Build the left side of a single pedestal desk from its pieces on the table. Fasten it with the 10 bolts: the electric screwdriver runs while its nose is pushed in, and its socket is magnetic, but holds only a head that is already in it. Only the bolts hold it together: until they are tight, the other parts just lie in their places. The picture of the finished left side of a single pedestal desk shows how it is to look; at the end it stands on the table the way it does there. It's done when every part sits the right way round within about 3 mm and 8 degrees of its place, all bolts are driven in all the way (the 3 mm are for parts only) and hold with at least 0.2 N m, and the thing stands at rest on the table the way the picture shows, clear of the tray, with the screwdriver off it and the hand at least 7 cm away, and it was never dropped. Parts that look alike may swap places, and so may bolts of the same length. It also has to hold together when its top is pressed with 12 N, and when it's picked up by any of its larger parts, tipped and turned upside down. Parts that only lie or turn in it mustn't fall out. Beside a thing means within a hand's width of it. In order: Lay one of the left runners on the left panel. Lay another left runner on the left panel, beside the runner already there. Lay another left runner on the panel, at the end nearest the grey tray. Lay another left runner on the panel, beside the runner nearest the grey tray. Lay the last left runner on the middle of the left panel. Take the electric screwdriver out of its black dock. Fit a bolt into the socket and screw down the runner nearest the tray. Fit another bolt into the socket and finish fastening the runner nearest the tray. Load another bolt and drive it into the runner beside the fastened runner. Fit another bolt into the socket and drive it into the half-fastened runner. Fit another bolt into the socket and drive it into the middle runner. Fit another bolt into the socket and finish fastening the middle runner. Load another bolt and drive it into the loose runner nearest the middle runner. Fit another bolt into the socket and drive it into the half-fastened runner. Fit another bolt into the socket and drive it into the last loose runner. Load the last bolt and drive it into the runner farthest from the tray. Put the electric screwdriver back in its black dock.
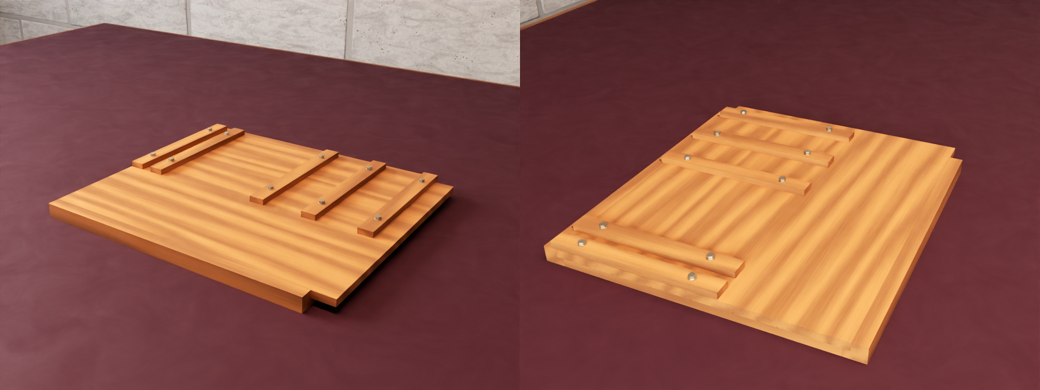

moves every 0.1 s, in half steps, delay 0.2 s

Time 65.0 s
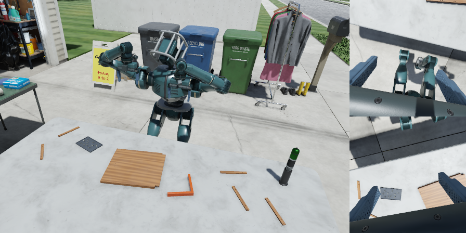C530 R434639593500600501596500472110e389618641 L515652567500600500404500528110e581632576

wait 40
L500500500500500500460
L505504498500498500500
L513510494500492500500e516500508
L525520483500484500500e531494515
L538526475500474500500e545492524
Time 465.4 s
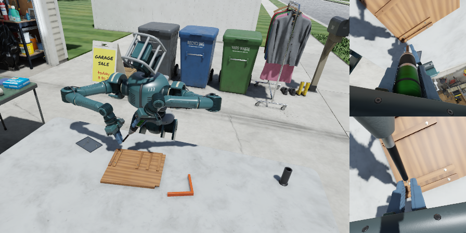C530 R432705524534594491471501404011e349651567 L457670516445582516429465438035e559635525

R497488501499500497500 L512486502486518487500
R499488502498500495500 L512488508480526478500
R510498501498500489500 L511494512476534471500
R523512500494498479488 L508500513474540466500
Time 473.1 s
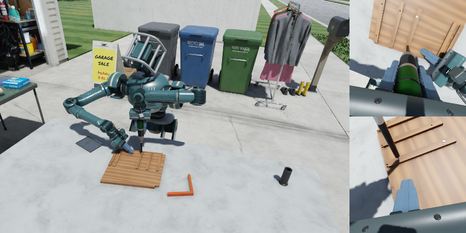C530 R447723523568570481473500404000e347673573 L462681521500600500400500502035e536624518

hold
hold
hold
L503504499
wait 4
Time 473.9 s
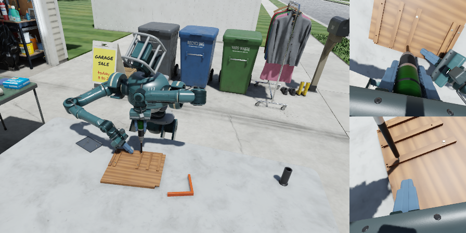C530 R447723523568570481473500404000e347673573 L462681521500600500400500502035e537624519

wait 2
L500502500
L500498500
L500494500
hold
L501496498
L501500498
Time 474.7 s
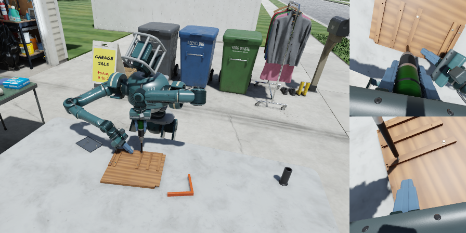C530 R447723523568570481473500404000e347673573 L462680521500600500400500502035e537624519

hold
hold
L499498497
L501500498
L502500501
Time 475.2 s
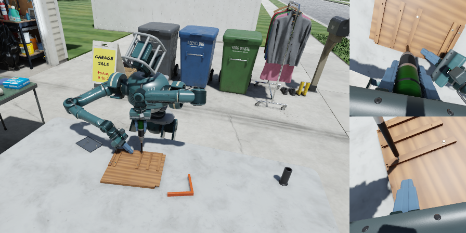C530 R447723523568570481473500404000e347673573 L462681521500600500400500502035e537624518

hold
L498502499
hold
hold
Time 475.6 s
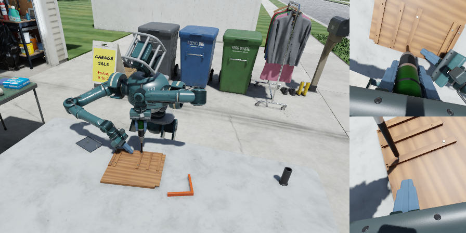C530 R447723523568570481473500404000e347673573 L462681521500600500400500502035e537624518

L500504500
hold
hold
hold
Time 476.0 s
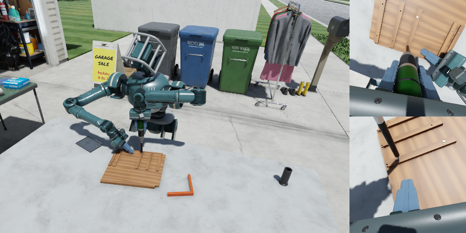C530 R447723523568570481473500404000e347673573 L462681521500600500400500502035e537624518

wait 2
L501500498
L500496500
L500494500
hold
L498498499
hold
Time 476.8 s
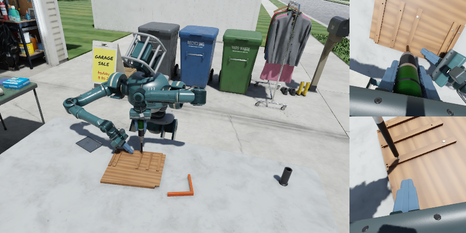C530 R447723523568570481473500404000e347673573 L462680521500600500400500502035e537624519

L500500500
L500500500
L500500500
hold
L500500500
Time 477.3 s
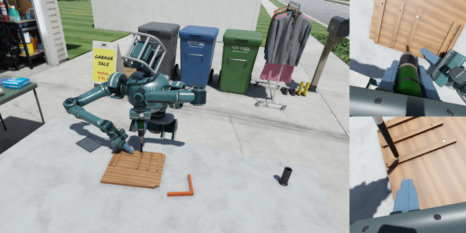C530 R447723523568570481473500404000e347673573 L462681521500600500400500502035e537624518

hold
L499500497
L501500498
L500500500
hold
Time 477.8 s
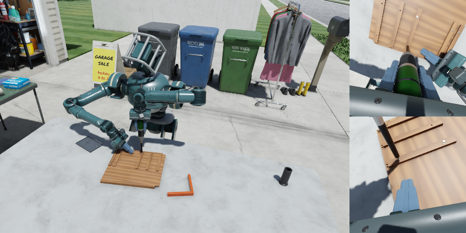C530 R447723523568570481473500404000e347673573 L462681521500600500400500502035e536624518

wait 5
L500500500
L501502498
L501504498
L500504500
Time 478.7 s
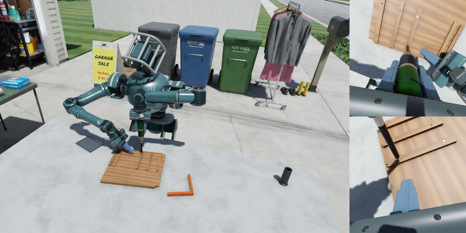C530 R447723523568570481473500404000e347673573 L462681521500600500400500502035e536624518

hold
L499500502
L500500500
hold
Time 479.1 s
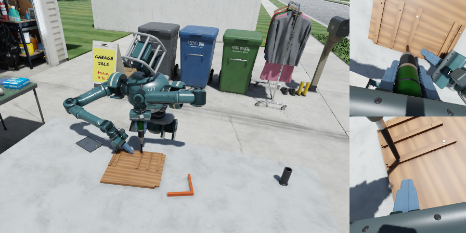C530 R447723523568570481473500404000e347673573 L462682521500600500400500502035e536625518

L501502498
L500504500
L500506500
L500510500
hold
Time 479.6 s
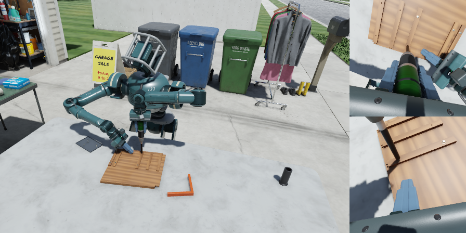C530 R447723523568570481473500404000e347673573 L462683521500600500400500502035e536625518

L500508500
hold
hold
hold
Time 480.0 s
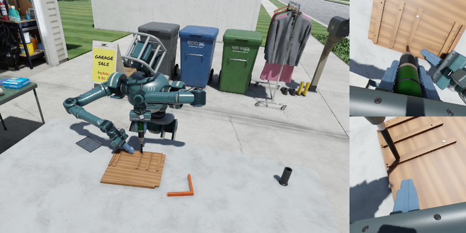C530 R447723523568570481473500404000e347673573 L462683521500600500400500502035e536625518

hold
hold
L500508500
hold
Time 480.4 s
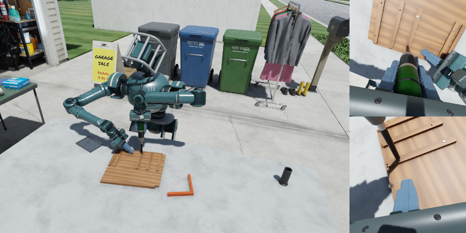C530 R447723523568570481473500404000e347673573 L462683521500600500400500502035e536625518

L501508498
hold
hold
L500508500
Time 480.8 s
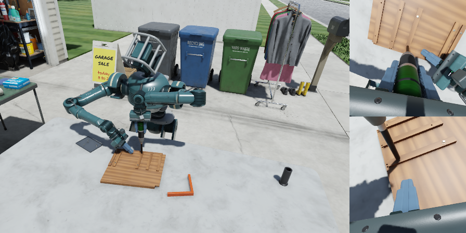C530 R447723523568570481473500404000e347673573 L462684521500600500400500502035e536625518

hold
hold
hold
hold
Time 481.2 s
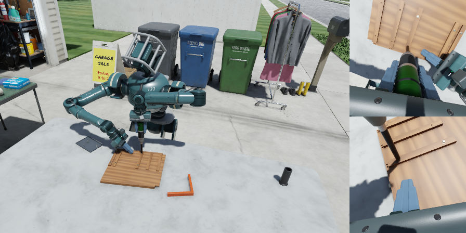C530 R447723523568570481473500404000e347673573 L462684521500600500400500502035e536625518

hold
hold
L502508501
hold
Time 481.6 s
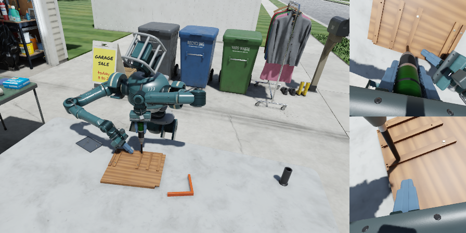C530 R447723523568570481473500404000e347673573 L462684521500600500400500502035e536625518

hold
L501506498
L499508497
hold
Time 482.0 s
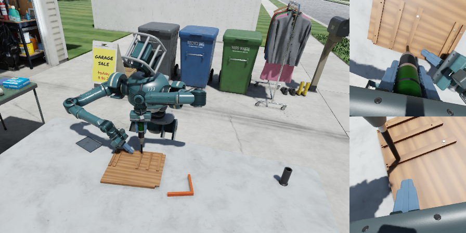C530 R447723523568570481473500404000e347673573 L462684521500600500400500502035e537626518

hold
hold
L500508500
hold
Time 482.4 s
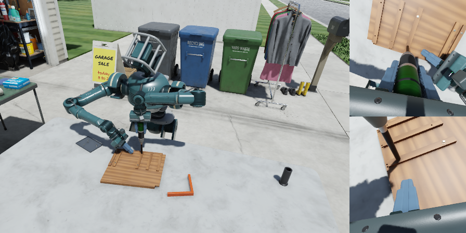C530 R447723523568570481473500404000e347673573 L462684521500600500400500502035e536626518

hold
hold
L500508500
hold
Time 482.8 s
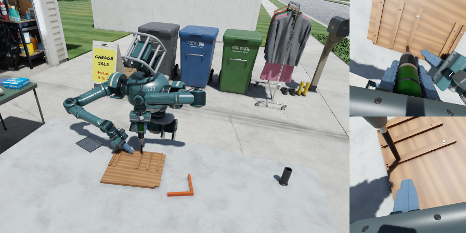C530 R447723523568570481473500404000e347673573 L462684521500600500400500502035e536626518

hold
hold
hold
hold
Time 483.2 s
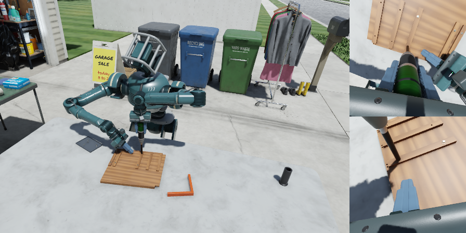C530 R447723523568570481473500404000e347673573 L462685521500600500400500502035e536626518

hold
hold
hold
hold
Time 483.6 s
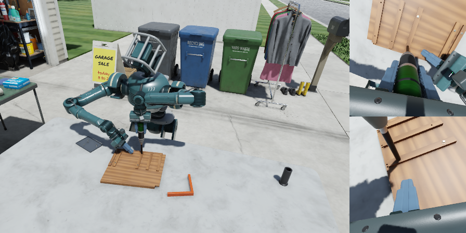C530 R447723523568570481473500404000e347673573 L462685521500600500400500502035e536626518

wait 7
L501504498
L501502498
L501498498
L500492500
L500484500
L500472500
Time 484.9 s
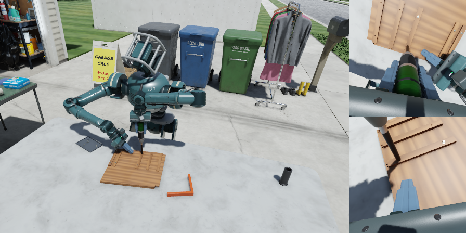C530 R447723523568570481473500404000e347673573 L462684521500600500400500502035e537626518

R500506500 L500462500499502502500
R500502500 L499462497501506504500e509486511
R500492500500500500500 L496464494502516513500
R498480499499500502500 L492468493503526522500
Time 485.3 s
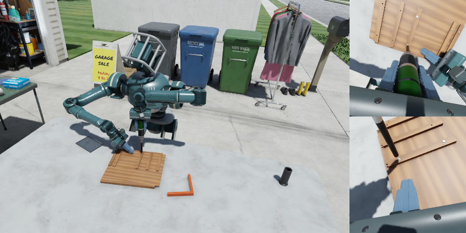C530 R447723523568571481473500404000e347674573 L462678521499600500400499503035e538623519

R489466501494496506500 L490476492502538530500
R473464505489492513500 L487484489502546539500
R452470511484486522500 L485488488500552544500
R432478513478480533514e474452527 L485488488495552545500e552550507
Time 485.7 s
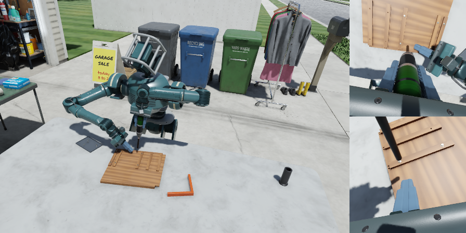C530 R445718524566572480475497403000e345670574 L460673519481598504405481526035e546629520

R406488516470470545510 L487490489493546544500
R387494521467464552500 L489490490493540540500
R382498525470462557500 L492494493492528529500
R383498528476460557500 L495494496494518517500
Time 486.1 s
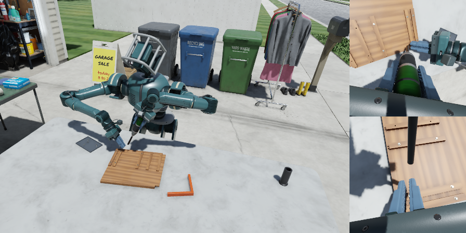C530 R428714527549584476496474403010e338660583 L457671517453588513431455557035e556640521

R383496526480458559500e477466555 L498496499497508508500
R384494524484458560500 L498496499499502504500
R385492522488458559500 L499498502
R385496522494458559500
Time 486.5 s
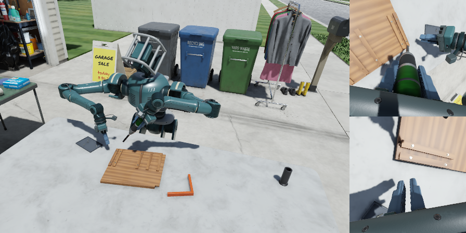C530 R403713532520593470537464414010e333653595 L456670516445582515443450566035e558642522

R388498523500460557500 L500498500502500501500
R397504524501466551500
R409518519502472543500
R425530515502480530500
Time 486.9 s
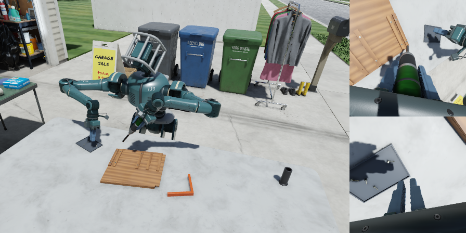C530 R379712537490594467572484432010e330652607 L456670516445582516444450565035e558642522

R444536510502488518500
R463532509501494509500
R479526506
R489518502
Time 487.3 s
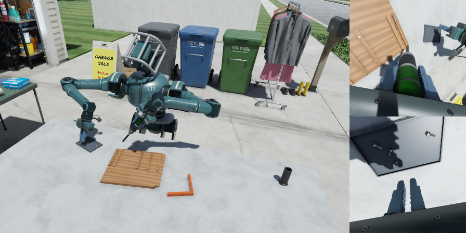C530 R365718539477591466582499442010e330655614 L456670516445582516444450565035e558642522

hold
hold
hold
hold
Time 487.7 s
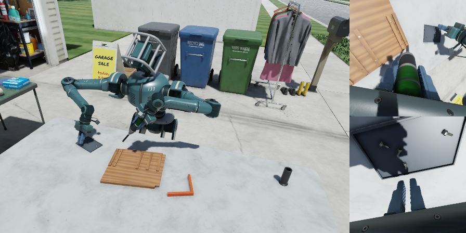C530 R363721540476591466582500443010e330656615 L456670516445582516444450565035e558642522

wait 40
R500500500500502500500
R499502502500508500500
R501506504500514500500
R504508506500512500500
R507508504
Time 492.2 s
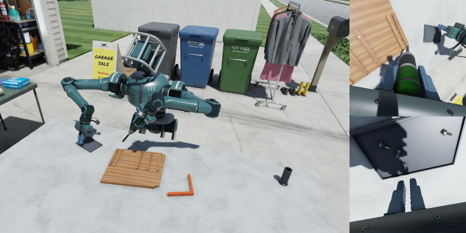C530 R363721540475591467580500439010e330656614 L456670516445582516444450565035e558642522

R507508504
R506508506
R506508506
R502508505
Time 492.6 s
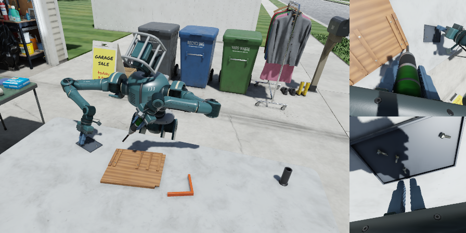C530 R364723541473591468577500436010e330656613 L456670516445582516444450565035e558642522

R501508503
R502508501
R502508501
R500506500
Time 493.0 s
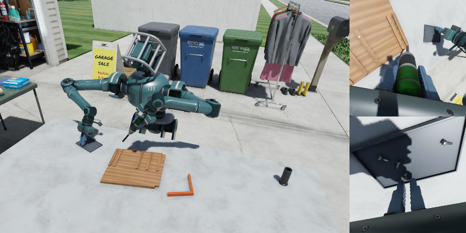C530 R365725542473591468577500436010e330657613 L456670516445582516444450565035e558642522

R498506499
hold
R500504500
hold
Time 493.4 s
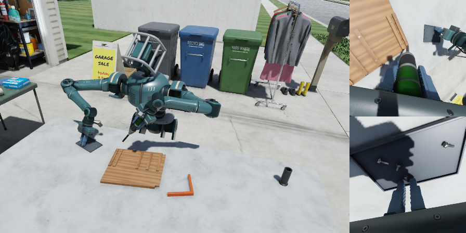C530 R365726542473591468577500436010e330657612 L456670516445582516444450565035e558642522

R500504500
hold
R500500500
hold
hold
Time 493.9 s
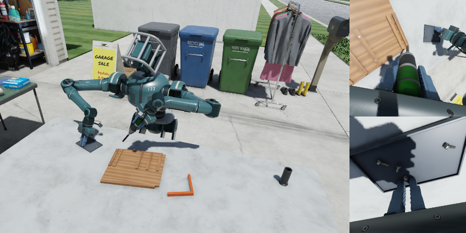C530 R365726542473591468577500436010e330657612 L456670516445582516444450565035e558642522

hold
hold
hold
R500500500500500500490
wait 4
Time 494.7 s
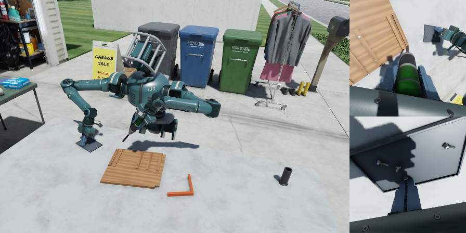C530 R365726542473591468577500436002e330657612 L456670516445582516444450565035e558642522

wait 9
R500498500
R500492500
R502486501498500499500
R507480498499504497500
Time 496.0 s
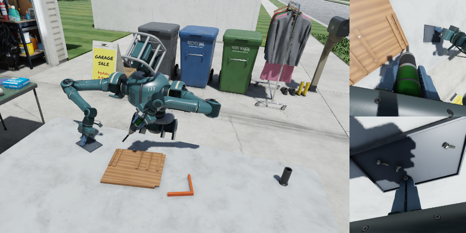C530 R365726542473591468577500436002e330657612 L456670516445582516444450565035e558642522

R519474494501510492500 L500498500
R539468490500518483500
R558470486500526475500
R572474480501536466500
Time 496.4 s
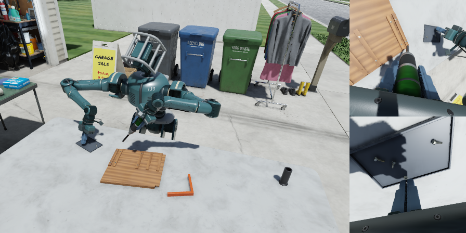C530 R369720541477592469572495431002e330656610 L456670516445582516444450565035e558642522

R587478475503544459500
R601480471507550456500
R609478472510554453500e523496421
R609478472514556454500
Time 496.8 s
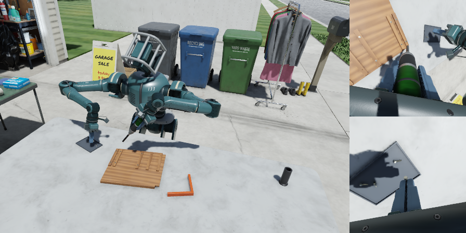C530 R387715536495597476544481412002e333656597 L456670516445582516444450565035e558642522

R606478473517556457500
R601482476518552460500
R594484477519546464500
R587484479519540469500e530506449
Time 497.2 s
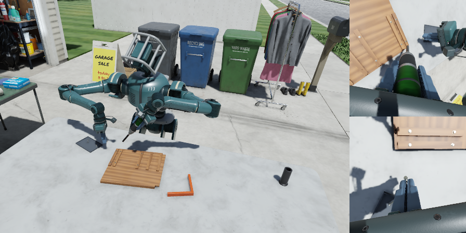C530 R410711530518597485499485401002e339656581 L456670516445582516444450565035e558642522

R574488481515532475500
R558490484510522484500
R540494488505512491500
R523498493
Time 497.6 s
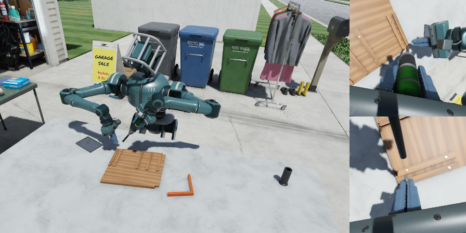C530 R426708526532594490474499403002e345658572 L456670516445582516444450565035e558643522

R512500496501502498500
hold
hold
hold
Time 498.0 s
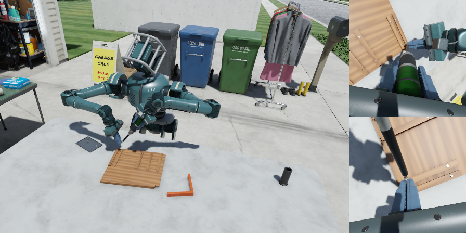C530 R430708525534594490471501404002e347658569 L456670516445582516444450565035e558643522

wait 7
R501498498
R503496497
R505492498
R505490498
R505490498
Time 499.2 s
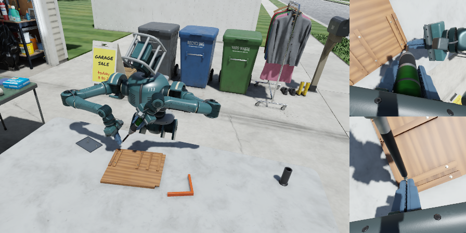C530 R430707525534594490472500404002e347658569 L456670516445582516444450565035e558643522

R504492499
R504494501
R504496501
R503496499 L500498500503496499500
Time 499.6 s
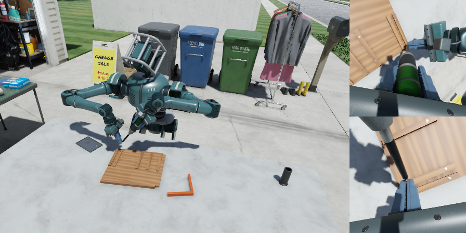C530 R431706524534594490472500404002e348657568 L456670516445582516444450565035e558643522

R503494499 L500498500507488498500
R503494499 L500500500518474496500
L500500500530456491500
L498500499539442490500
